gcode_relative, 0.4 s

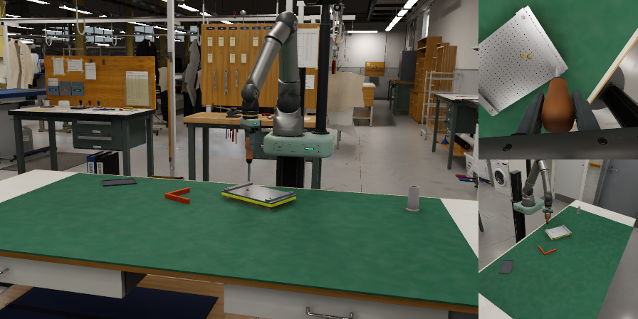R 387 -113 197, 0 0 -100, -83 -55 0, 35. Base. Camera 2298 295 532, -95 -23 -20, -23 97 1

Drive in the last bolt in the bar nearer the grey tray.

G91 G1 X36.1 Y-17.7 Z16.1 A0.0 B0.0 C-1.2 S0.4
